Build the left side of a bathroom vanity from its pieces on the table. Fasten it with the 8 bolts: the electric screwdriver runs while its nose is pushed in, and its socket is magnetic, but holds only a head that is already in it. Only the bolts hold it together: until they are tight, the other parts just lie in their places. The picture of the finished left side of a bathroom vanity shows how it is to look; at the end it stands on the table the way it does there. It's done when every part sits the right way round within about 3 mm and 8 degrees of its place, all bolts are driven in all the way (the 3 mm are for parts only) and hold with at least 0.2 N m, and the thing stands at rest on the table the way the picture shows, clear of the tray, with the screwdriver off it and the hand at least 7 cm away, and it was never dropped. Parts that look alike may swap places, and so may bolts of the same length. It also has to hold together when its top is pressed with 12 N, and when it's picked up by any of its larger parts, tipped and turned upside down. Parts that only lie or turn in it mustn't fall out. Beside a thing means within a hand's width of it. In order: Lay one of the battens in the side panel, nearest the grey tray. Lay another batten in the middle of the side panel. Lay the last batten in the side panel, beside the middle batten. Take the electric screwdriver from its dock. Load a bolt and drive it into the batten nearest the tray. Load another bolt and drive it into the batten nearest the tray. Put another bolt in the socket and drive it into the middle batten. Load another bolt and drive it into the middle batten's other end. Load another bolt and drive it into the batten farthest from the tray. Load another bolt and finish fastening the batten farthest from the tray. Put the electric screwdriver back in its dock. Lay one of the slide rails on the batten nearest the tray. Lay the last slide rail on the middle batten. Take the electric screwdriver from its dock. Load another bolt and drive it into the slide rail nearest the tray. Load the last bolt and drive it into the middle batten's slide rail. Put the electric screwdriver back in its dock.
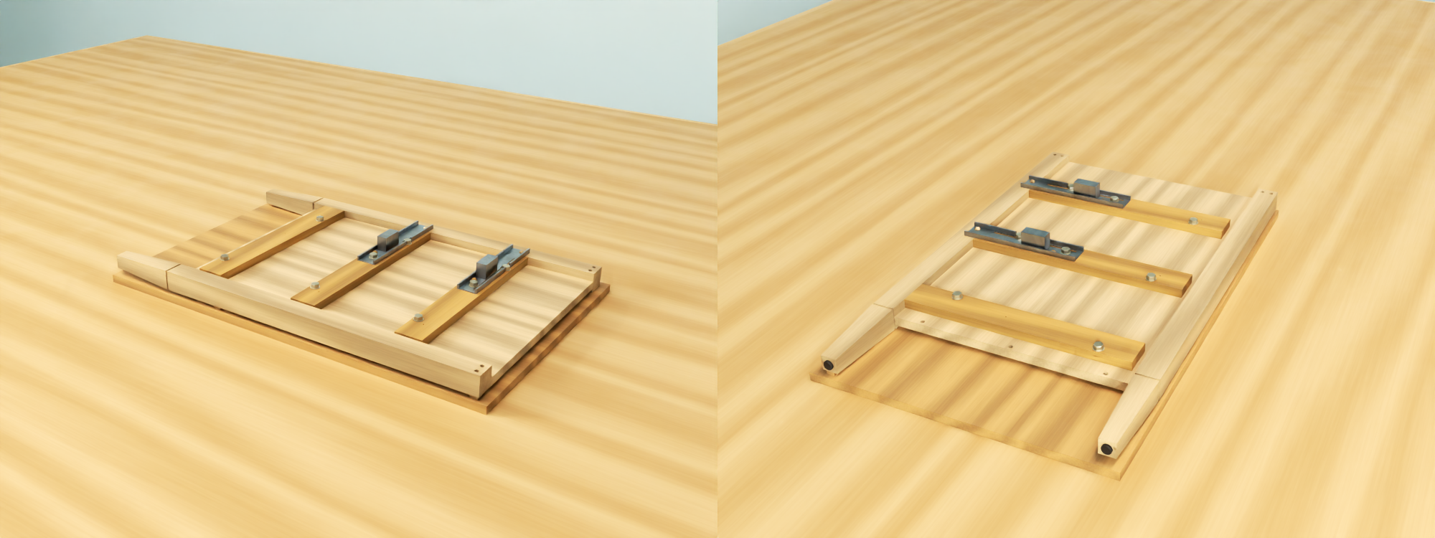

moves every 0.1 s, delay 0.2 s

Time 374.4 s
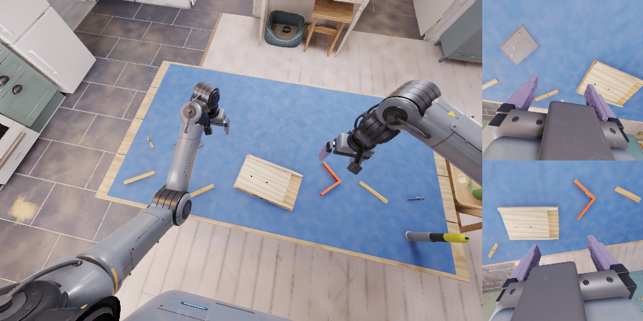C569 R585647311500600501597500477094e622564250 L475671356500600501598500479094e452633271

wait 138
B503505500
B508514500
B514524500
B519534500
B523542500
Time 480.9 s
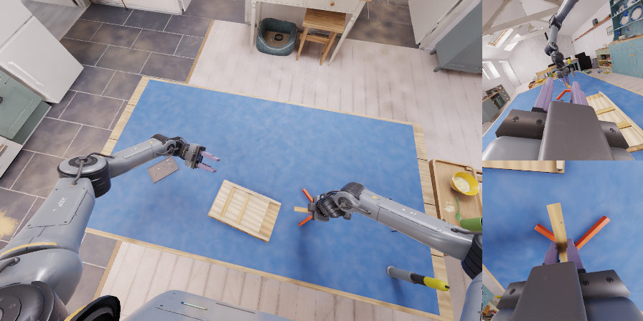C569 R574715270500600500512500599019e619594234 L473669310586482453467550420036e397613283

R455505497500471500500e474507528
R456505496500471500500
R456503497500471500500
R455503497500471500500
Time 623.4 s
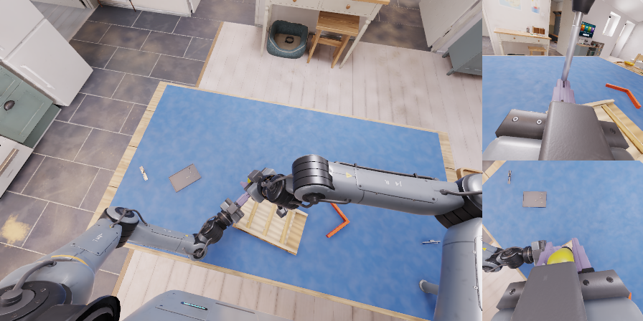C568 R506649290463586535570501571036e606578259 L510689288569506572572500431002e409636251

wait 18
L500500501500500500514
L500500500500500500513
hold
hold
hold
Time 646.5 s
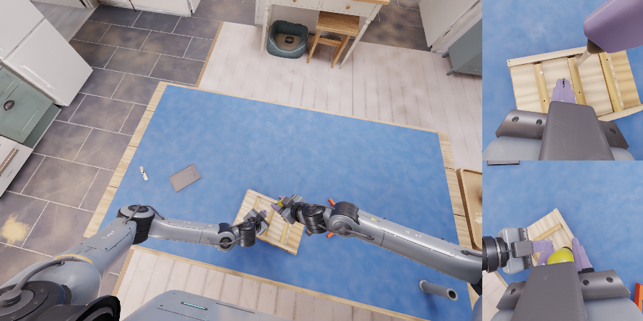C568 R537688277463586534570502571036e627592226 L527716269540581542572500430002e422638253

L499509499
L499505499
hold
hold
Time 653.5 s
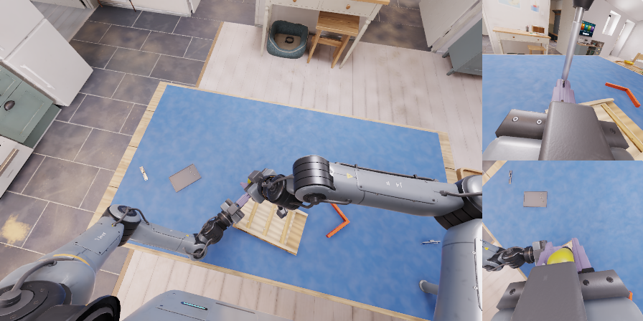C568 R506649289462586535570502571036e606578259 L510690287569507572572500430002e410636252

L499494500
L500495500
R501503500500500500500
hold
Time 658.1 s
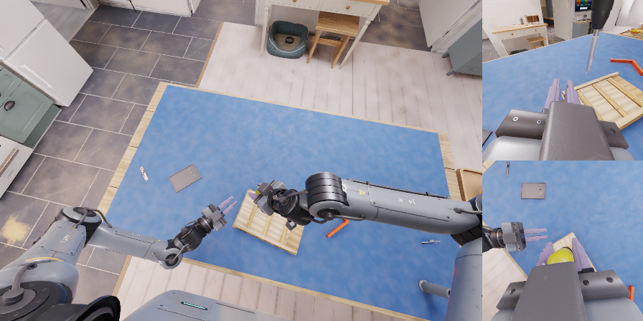C568 R514656280462586535570502571036e615582249 L492686280570526566561525425014e386623251

R528517470e526504454 L480487516503515525500
R528517470 L480487515502516525500
R528517469 L480487515502518524500
R527518469 L479487515502520523504
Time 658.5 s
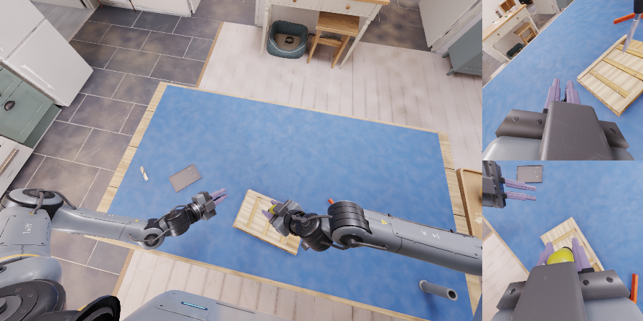C568 R526664266462586535570502571036e627586230 L483680287567551554530549418014e374604259

R526518470 L479490514501520522500
R524518472 L479493514500521521500
R519519477 L478503515499522521500
R512519485 L476515515498523520507
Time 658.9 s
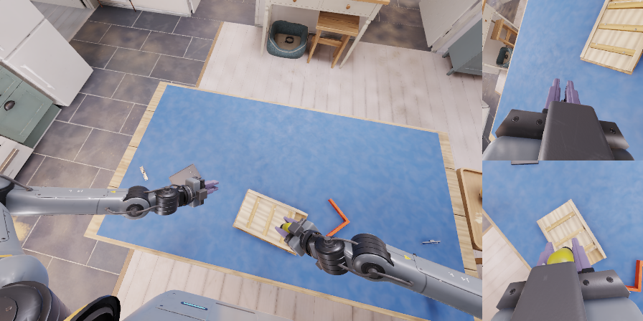C568 R538671253462586535570502571036e635585207 L474674293558572538486555417014e366586263

R506516493 L477525515497524518500e517493524
R502511498 L478531515496525517504
R501506500 L479532515496526516500
L478532514495526514503
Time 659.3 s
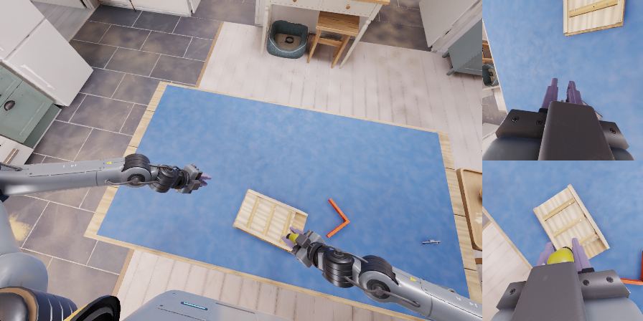C568 R544680246462586535570502571036e637584198 L464680299544588519444543429021e370580270

L477530514493526513500
L477529514492526512504
L478529515492527511500e541505527
L477529514491527510503
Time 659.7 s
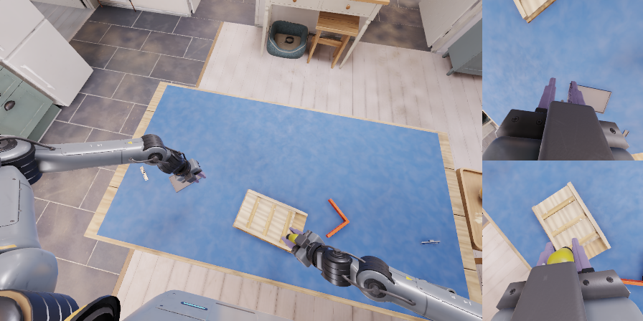C568 R544682245462586535570502571036e636585199 L454695305526596497413522457028e382582282

L477528514490526508500
L477528513489525507500
L482527511491520505500
L490527508494514503500e540529500
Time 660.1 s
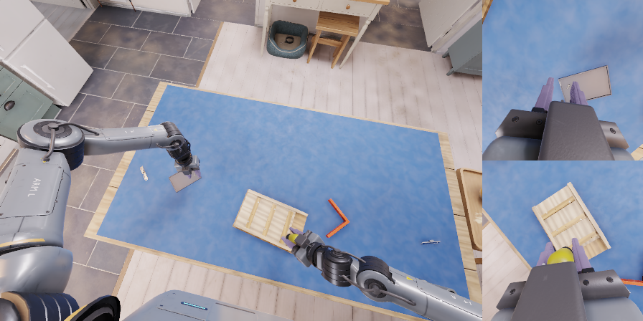C568 R544682246462586535570502571036e636585199 L444707311507597476400506494035e401586292

L494523504497508502500
L498517501499503501504
L500509502
hold
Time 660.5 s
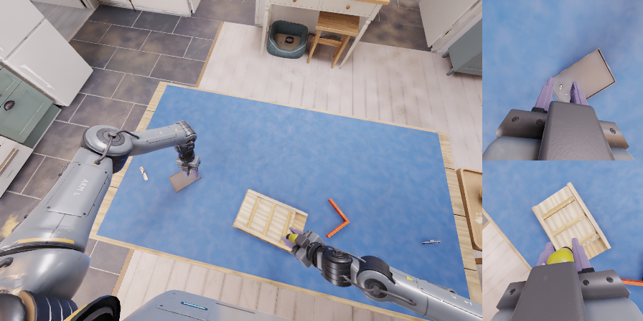C568 R544681245462586535570502571036e636585199 L438719314495594465401501517035e419597294

hold
L499500500501500500504
L500500500500500500497
hold
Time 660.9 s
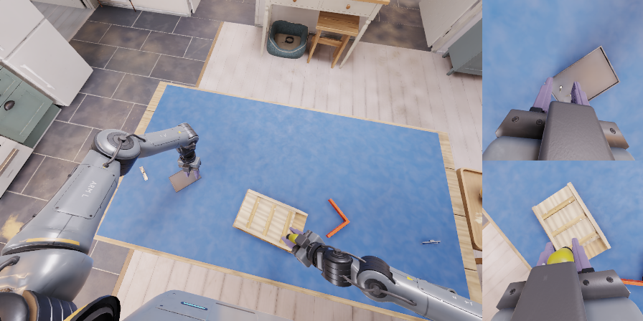C568 R544681246462586535570502571036e636585199 L438721314495594466402501518039e422599293

hold
hold
hold
hold
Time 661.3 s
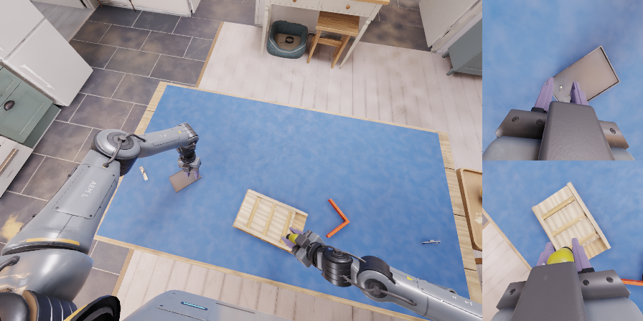C568 R544681246462586535570502571036e636585199 L438721314495594466402501518036e422599293

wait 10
R500500500 L500500500500499500488
R500501501 L500503500500498500500
R499503501 L500507499500497500476
R500504501 L502510499500496500500
R500503500 L501511499500496500500
R500502500 L501509500501497500500
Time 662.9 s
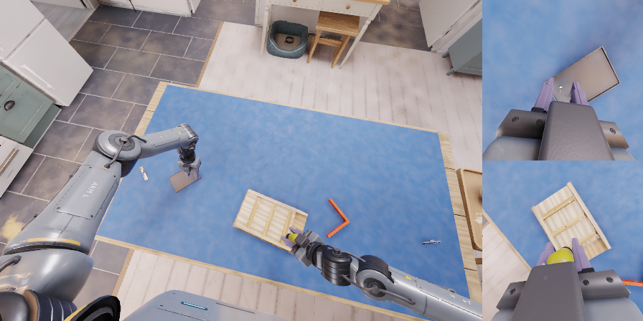C568 R544682246462586535570502571036e636586199 L438722314496594465401501515035e422600293

R500502500 L501506500501499500488
R499501501e500500504 L500503501
R499499502
R500499500 L500502500
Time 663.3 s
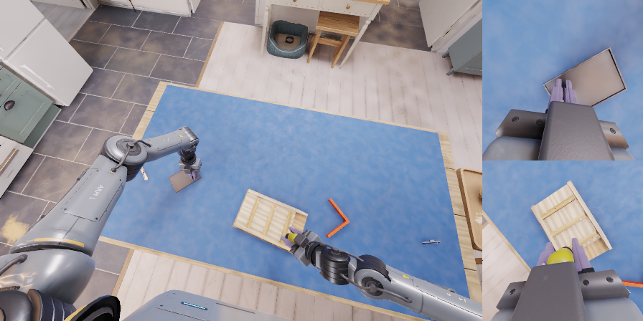C568 R544684246462586535570502571036e636586200 L439726314497594466401501510007e424603291

R502499497
R502500499
R501499502
R499499501 L500500499
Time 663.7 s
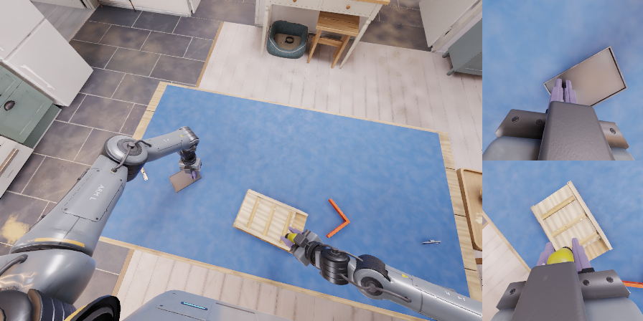C568 R544684246462586535570502571036e636586200 L439726314497594466401501511006e425603291

R498500498 L500497499500499500500
R499501498 L501496499500492500500
R501501501 L502495499501485500500
R501501501 L503497497501479500500
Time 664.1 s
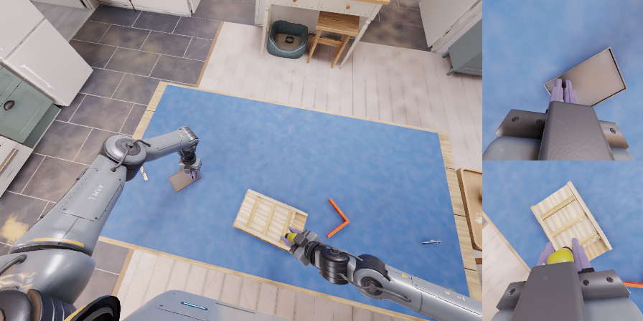C568 R544684246462586535570502571036e636586201 L439726314497594466401501510006e424603291

L504499496500475500500
L504500495500474500500
L504500495500475499500
L503502497499480499500
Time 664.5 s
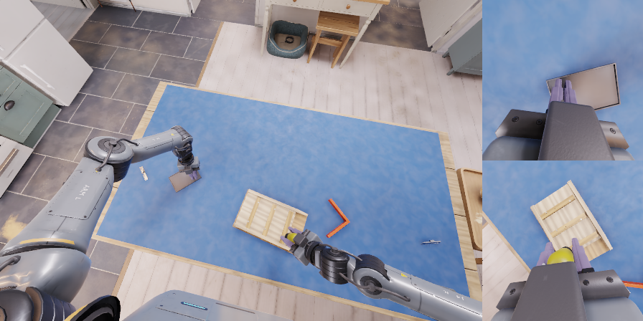C568 R544684246462586534570502571036e636587201 L440724313507594467402500480006e415602290

L502504497499487499500
L502505499499493500500
L500504500500498500514
L500502500500500500507
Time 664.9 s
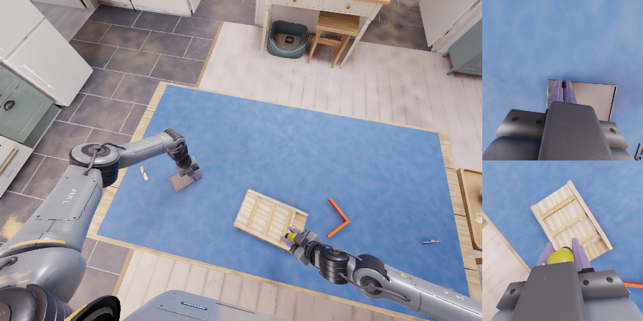C568 R544684246462586534570502571036e636587201 L441725312518594470413501451006e408604287

L500501500
hold
hold
hold
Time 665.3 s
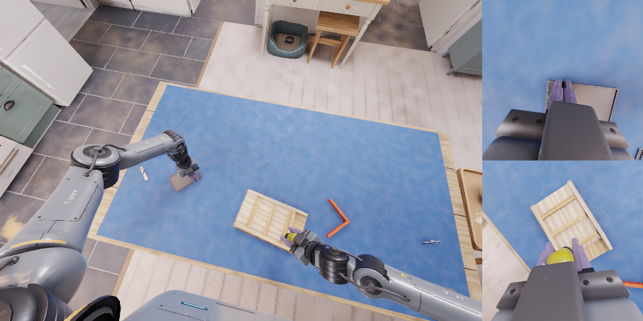C568 R544684246462586534570502571036e636587201 L441726312518594470414500449006e408605286

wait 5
L500497500
L500495500501500500506
L498493503505500503500
L496492506510500506518
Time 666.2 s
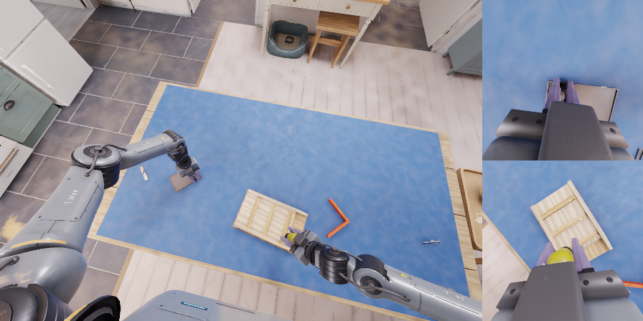C568 R544684246462586534570502571036e636587201 L441726311518594470414500449013e408605286

L495494509516500509500
L494497510520500511508
L496497509517500509500
L497497507511500506500
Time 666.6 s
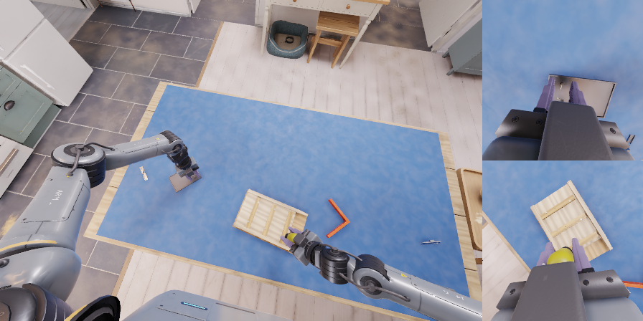C568 R544684246462586534570502571036e636587201 L440723314509598485414500450031e400601285

L498499504505500503500
hold
hold
hold
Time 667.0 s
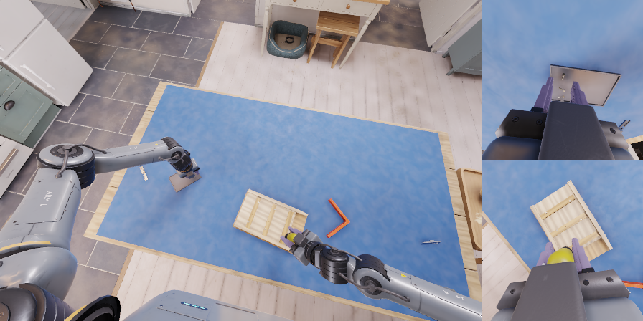C568 R544684246462586534570502571036e636587201 L438722317499600503414501449037e396599284

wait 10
L500500500501500500492
R500502500 L500501501501502500500
R501505500 L500504501500504500477
R500505500 L501506502500506500500
